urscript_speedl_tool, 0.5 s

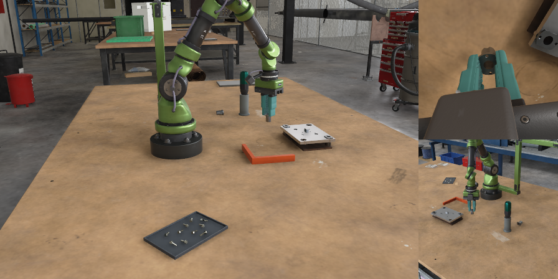R 211 366 1404, 2 100 1, 68 -1 -73, 19. Camera 1199, -1 32 95, 100 2 0

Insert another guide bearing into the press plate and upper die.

speedl(in_tool([-0.058, 0.138, -0.045, -0.13, 0.13, -0.70]), a=5)
rq_move(255)
